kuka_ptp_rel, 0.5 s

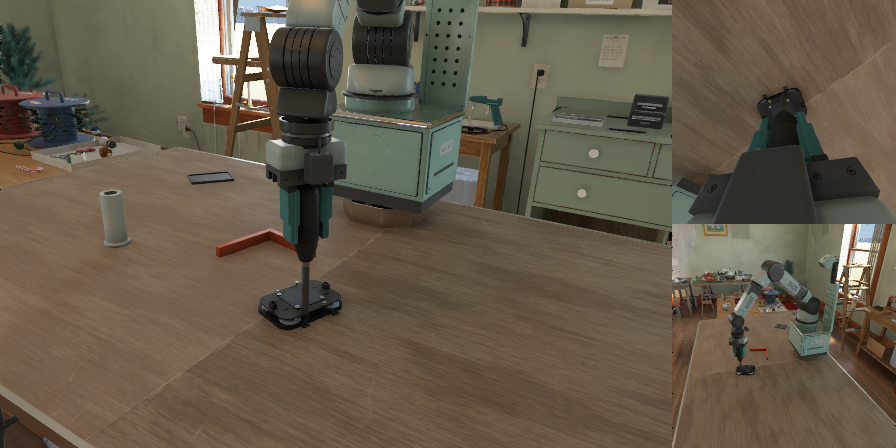R joints -19 45 -3 99 4 36 -48, 486 111 147, 0 0 -100, 87 -50 0, 35. Camera 1023 478 414, -80 -48 -37, -52 85 3

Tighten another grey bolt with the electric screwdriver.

PTP_REL {A1 0.04, A2 -0.03, A3 0.00, A4 -0.06, A5 -0.02, A6 0.09, A7 -0.02}
GRIP(25.7)
